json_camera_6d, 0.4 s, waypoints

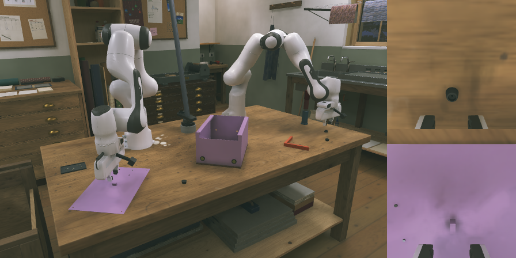R -330 186 1136, 4 92 39, -17 39 -91, 40. L 833 -37 1723, 3 95 32, -86 19 -47, 36. Camera 592, -3 -95 -32
{"right": {"position": [-0.330, 0.186, 1.136], "rotation": [0.985, 0.029, -0.167, -0.165, 0.392, -0.905], "gripper": 0.040}, "left": {"position": [0.833, -0.037, 1.723], "rotation": [0.507, 0.260, -0.822, -0.861, 0.186, -0.473], "gripper": 0.036}}

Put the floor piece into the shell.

{"right": {"position": [-0.328, 0.220, 1.149], "rotation": [0.985, 0.028, -0.168, -0.166, 0.391, -0.905], "gripper": 0.040}, "left": {"position": [0.833, -0.037, 1.723], "rotation": [0.511, 0.257, -0.821, -0.859, 0.188, -0.476], "gripper": 0.036}}
